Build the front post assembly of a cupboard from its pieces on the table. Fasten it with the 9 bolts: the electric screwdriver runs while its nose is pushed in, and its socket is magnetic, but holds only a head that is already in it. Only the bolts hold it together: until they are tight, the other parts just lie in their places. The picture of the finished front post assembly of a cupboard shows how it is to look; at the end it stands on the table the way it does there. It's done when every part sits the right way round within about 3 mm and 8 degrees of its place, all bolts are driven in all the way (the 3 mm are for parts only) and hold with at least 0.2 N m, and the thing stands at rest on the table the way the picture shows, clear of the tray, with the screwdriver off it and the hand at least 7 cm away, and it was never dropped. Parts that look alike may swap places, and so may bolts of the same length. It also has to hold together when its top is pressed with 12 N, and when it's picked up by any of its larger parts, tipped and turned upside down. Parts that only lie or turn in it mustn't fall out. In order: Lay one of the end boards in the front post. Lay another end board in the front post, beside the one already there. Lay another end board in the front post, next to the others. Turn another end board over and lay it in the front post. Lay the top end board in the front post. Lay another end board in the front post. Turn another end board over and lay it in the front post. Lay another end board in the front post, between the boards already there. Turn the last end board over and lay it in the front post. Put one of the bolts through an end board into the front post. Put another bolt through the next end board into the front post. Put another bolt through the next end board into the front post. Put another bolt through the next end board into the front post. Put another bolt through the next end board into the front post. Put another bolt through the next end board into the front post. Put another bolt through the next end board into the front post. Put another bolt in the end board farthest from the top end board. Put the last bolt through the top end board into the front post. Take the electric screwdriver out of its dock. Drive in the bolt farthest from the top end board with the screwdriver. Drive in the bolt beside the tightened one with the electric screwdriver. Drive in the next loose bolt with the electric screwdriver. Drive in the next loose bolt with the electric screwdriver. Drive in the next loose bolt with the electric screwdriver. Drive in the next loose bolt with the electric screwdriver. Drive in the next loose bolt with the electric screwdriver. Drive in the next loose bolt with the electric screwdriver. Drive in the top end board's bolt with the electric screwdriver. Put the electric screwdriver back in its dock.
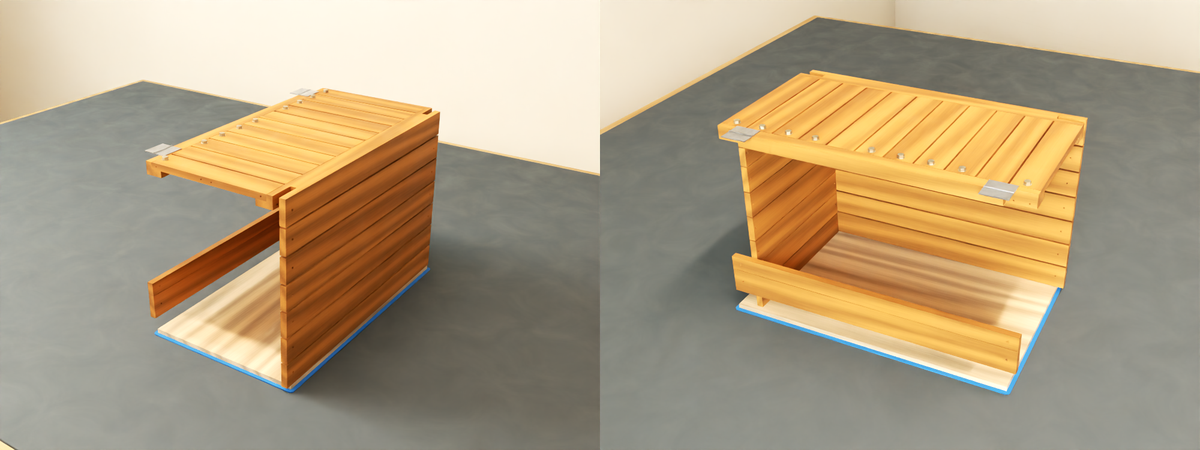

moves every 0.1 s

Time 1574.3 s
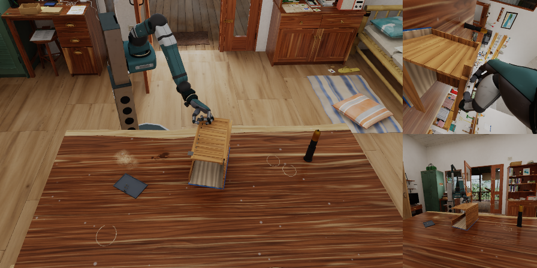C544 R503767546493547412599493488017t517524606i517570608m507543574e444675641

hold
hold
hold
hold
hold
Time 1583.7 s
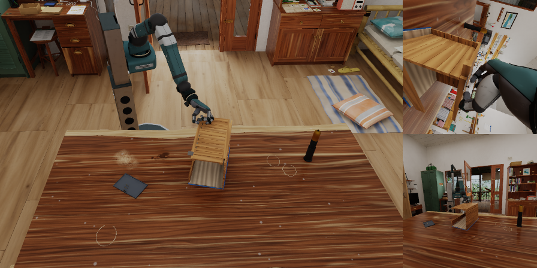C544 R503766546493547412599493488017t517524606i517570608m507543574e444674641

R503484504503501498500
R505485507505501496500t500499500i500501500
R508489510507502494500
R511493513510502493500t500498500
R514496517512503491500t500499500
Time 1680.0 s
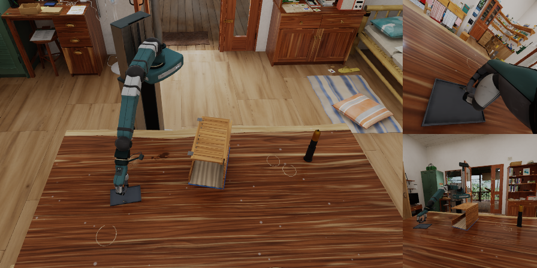C544 R410808470507598482476484404000t518539606i519552608m507543572e419715583

R509488505500497502500
R510488505500497502500
R511488505500497502500
R511487505500496502500
R511487504499496502500
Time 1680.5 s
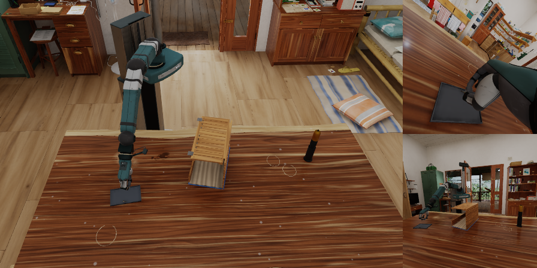C544 R415802473504598481482482403000t518539606i519552608m507543572e421706584

R511488504499496502500
R511488504500496502500
R511487504500496502500
R512488505499496502500
R512487505499496502500
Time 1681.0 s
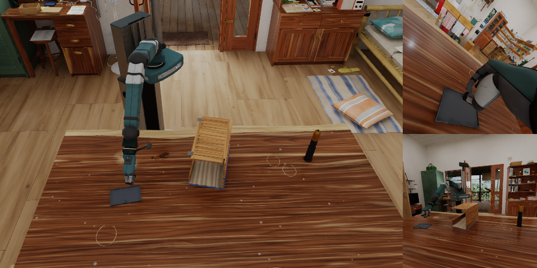C544 R421795475501598480490480403000t518539606i519552608m507543572e424698585

R512488505499496502500
R512487505499496502500
R512487505500496502500
R512486505500496502500
R513486506499496502500
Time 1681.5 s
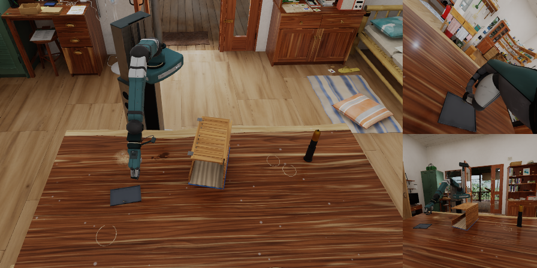C544 R427788477499598478498478402000t518539606i519552608m507543572e427691588

R513486507499496502500
R512485506499496503500
R511485506499496503500
R512486507499496502500
R512485508499496502500
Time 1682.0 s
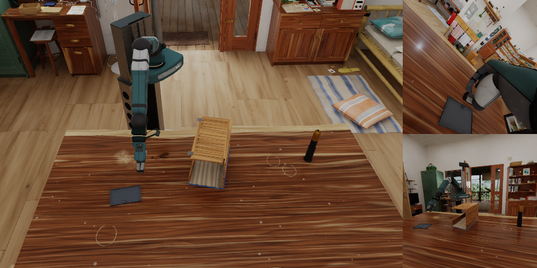C544 R433780480496597476506476403000t518539606i519552608m507543572e430683591

R512485508499496503500
R512485507499495503500
R512486507499496503500
R512487508499496503500
R513487509499495503500
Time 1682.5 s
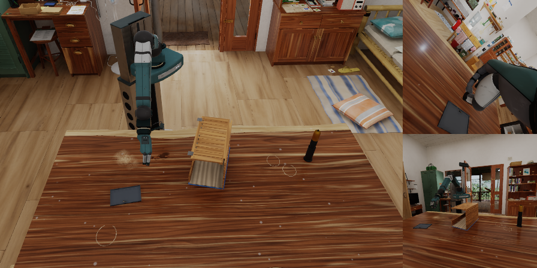C544 R440773484492596473515475404000t518539606i519552608m507543572e432676596

R514488509499495503500
R515489508499495503500
R515489508499495503500
R515491509498494503500
R515492510498494504500
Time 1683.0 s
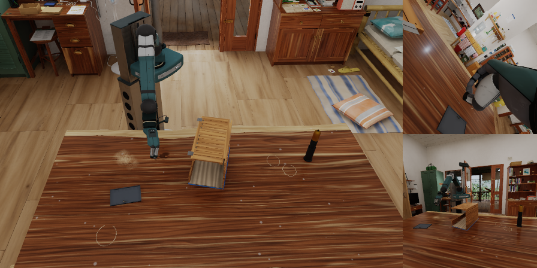C544 R447767489489595470526473407000t518539606i519552608m507543572e435670600

R515493511498494504500
R515493512498494504500
R515494512498494503500
R515494512498494503500
R516497512498494504500
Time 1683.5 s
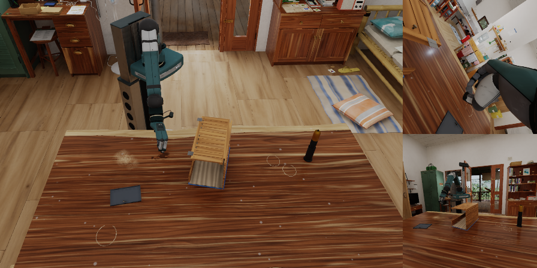C544 R455763495486592465538472412000t518539606i519552608m507543572e438665605

R517498512498494504500
R516499513498494504500
R515500513498494504500
R516500513498494504500
R516500513498494504500
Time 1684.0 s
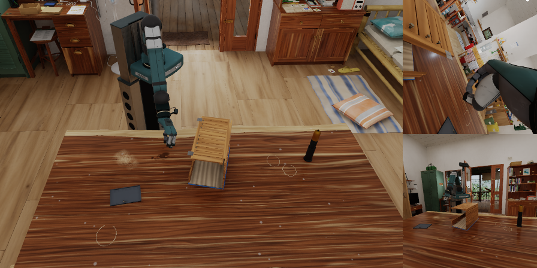C544 R463762501483590459550472418000t518539606i519552608m507543572e441662608

R515500514498494504500
R514499514497494503500
R514499514497494503500
R514499514497494504500
R514499513497494504500
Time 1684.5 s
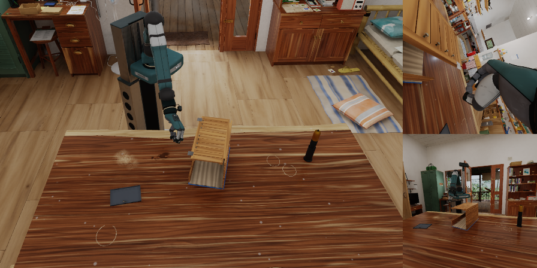C544 R471762508482586453561472426000t518539606i519552608m507543572e444660612

R513499513498494504500
R513500514498494504500
R513501513497494503500
R513501513497494503500
R512500514497494504500
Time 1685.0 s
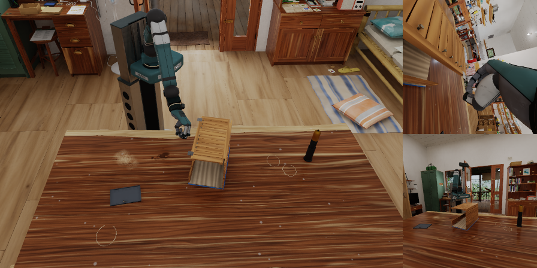C544 R478762515481582446570473434000t518539606i519552608m507543572e447658615

R511500514497494504500
R511501515497494503500
R511501515497494503500
R511501515497494504500
R511500514497494504500
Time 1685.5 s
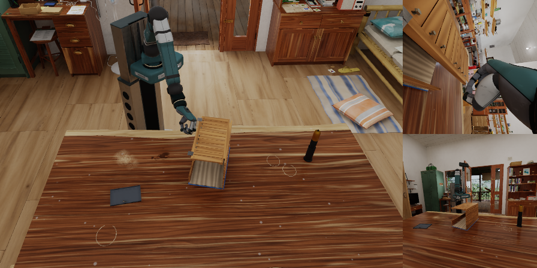C544 R484762522481577440579475444000t518539606i519552608m507543572e449656618

R511500513497494503500
R511501514497495503500
R510501515497494503500
R510500515496494504500
R510500515496494503500
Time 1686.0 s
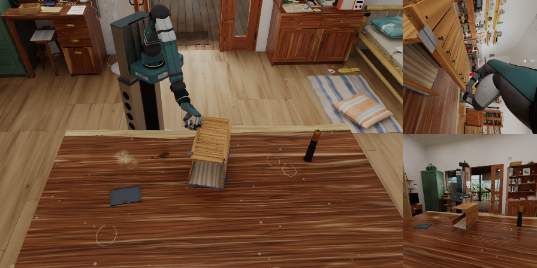C544 R489762529483572433586477454000t518539606i519552608m507543572e451655620

R510500515497494503500
R509500515497494503500
R508501516496494503500
R507501516496494504500
R507501516497495504500
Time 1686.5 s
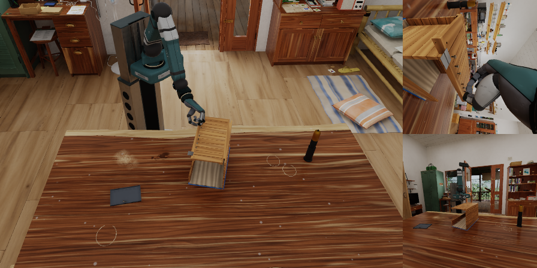C544 R494762537485566426591481464000t518539606i519552608m507543572e453654623

R508500516497495503500
R508501516496495503500
R508501515496494503500
R508501515496494503500
R507501516496494503500
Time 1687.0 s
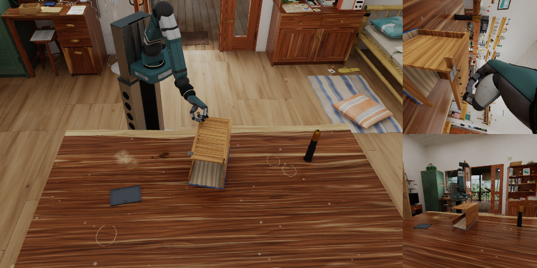C544 R498762545489560421595484475000t518539606i519552608m507543572e455653626

R507502517495494503500
R506502515496495503500
R504501508498497502500
hold
hold
hold
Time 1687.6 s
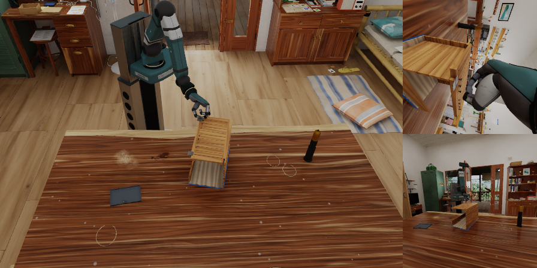C544 R501762551492555417598487482000t518539606i519552608m507543572e456653627

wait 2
R501500502500499500500
R503500508498497501500
R505500512496496503500
R506500514496495503500
R507501514496495503500
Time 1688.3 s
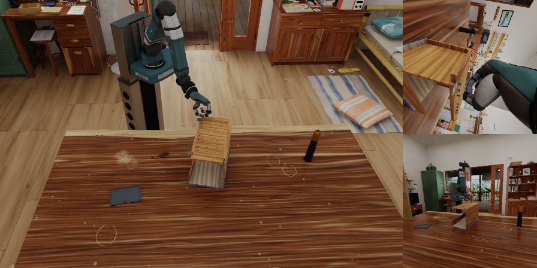C544 R503762555494551414599490488000t518539606i519552608m507543572e458652628

R506502512496495502500
R505504510497496502500
R503507506498498501500
R501509503499499501500
R500510501
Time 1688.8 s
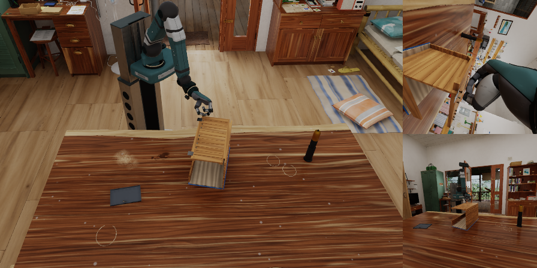C544 R505765559498547412600493494000t518540606i519552608m507543572e461654627

R500509500
R500505500
hold
hold
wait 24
R499501501
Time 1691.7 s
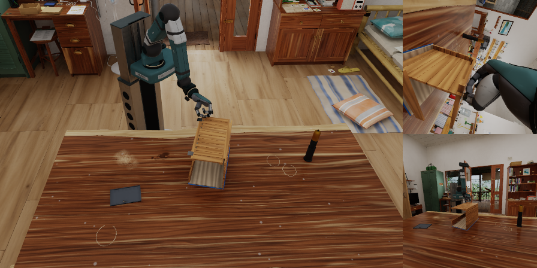C544 R505767559498547412600493494000t518540606i519552608m507543572e462656625

R499501502
hold
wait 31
R500500501
hold
hold
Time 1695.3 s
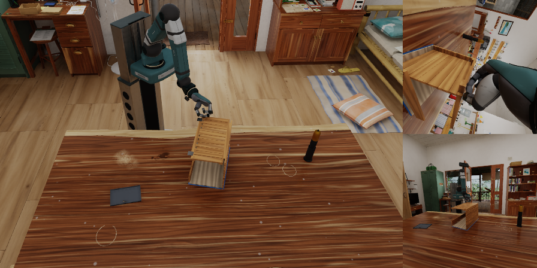C544 R505767560498547412600493494000t518540606i519552608m507543572e462656625

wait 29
R500500499
hold
hold
hold
hold
hold
hold
hold
hold
hold
hold
hold
hold
hold
hold
hold
hold
hold
hold
hold
hold
hold
hold
hold
hold
hold
hold
hold
hold
R500499500
hold
hold
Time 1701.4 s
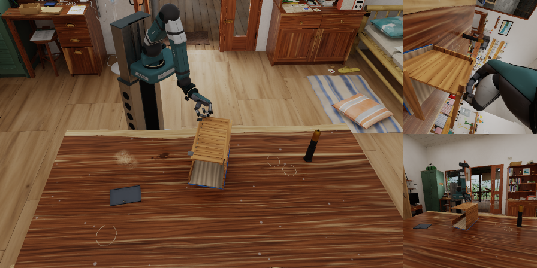C544 R505767560498547412600493494000t518540606i519552608m507543572e462656625

hold
hold
hold
hold
hold
hold
hold
hold
hold
hold
hold
hold
hold
hold
hold
hold
hold
hold
hold
hold
hold
hold
hold
hold
hold
hold
hold
hold
hold
hold
hold
R500501500
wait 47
R500499501
hold
hold
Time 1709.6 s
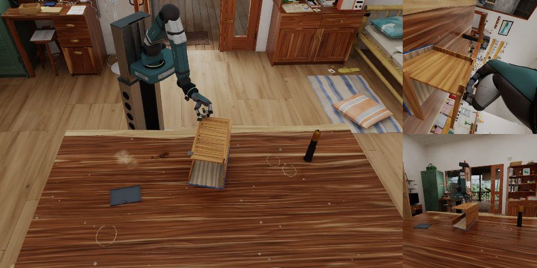C544 R505767560498547412600493494000t518540606i519552608m507543572e462656625

hold
hold
hold
hold
hold
hold
hold
hold
hold
hold
hold
hold
hold
hold
hold
hold
hold
hold
hold
hold
hold
hold
hold
hold
hold
hold
hold
hold
hold
R500501499
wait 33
R500499500
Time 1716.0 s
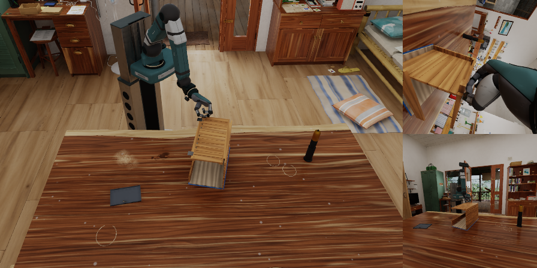C544 R505767560498547412600493494000t518540606i519552608m507543572e462656625

hold
hold
hold
hold
hold
hold
hold
hold
hold
hold
hold
hold
hold
hold
hold
hold
hold
hold
hold
hold
hold
hold
hold
hold
hold
hold
hold
hold
R500501500
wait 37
Ri500499500
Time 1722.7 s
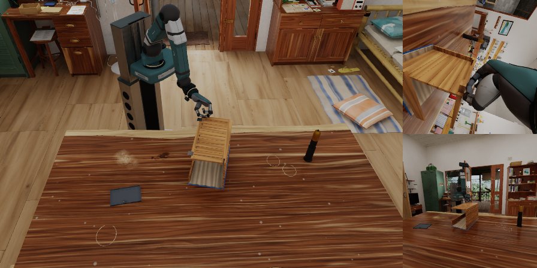C544 R505767560498547412600493494000t518540606i519552608m507543572e462656625

Rt500501500
Rt500499500i500501500
Rt500497500i500503500
Rt500495500i499505500
Rt499486501i498516500m500500501
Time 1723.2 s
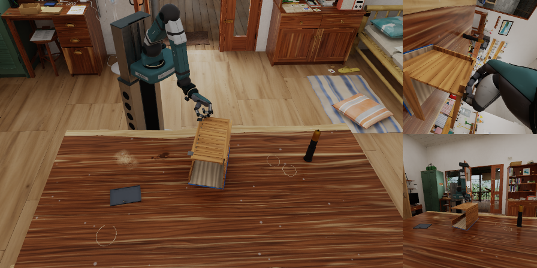C544 R505767560498547412600493494000t518537606i519555608m507543572e462656625

Rt499489500
Rt500491501m500500502
Rt500496500
hold
hold
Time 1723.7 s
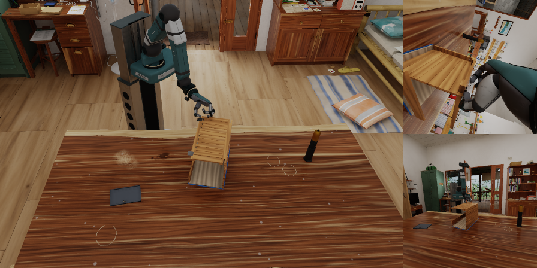C544 R505767560498547412600493494017t517524607i517569608m507543574e462656625

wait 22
R500499500
R500496501
R500492501
R500489500
R501486499
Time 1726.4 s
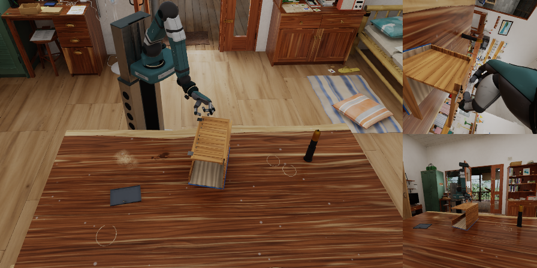C544 R505764560498547412600493494017t517524607i517569608m507543574e460654627

R501485499
R500489499
hold
hold
hold
hold
